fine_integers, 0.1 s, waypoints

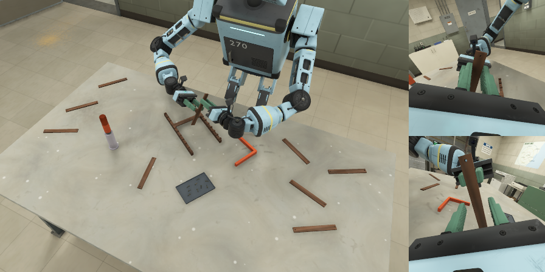R 501 -94 166, 42 91 0, 79 -36 50, 46. L 490 -60 209, -42 -91 0, -79 36 -50, 20. Base. Camera 1371 359 1118, -58 -28 -76, -43 90 0
50116,-9357,16581,-13232,-14503,-18712,4587,48963,-6001,20945,5257,-16414,12739,1987,0,0,0

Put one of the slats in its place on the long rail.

49177,-12025,16581,-13230,-14571,-18659,4587,49339,-4934,20345,4925,-17307,12693,0,-1,-1,0
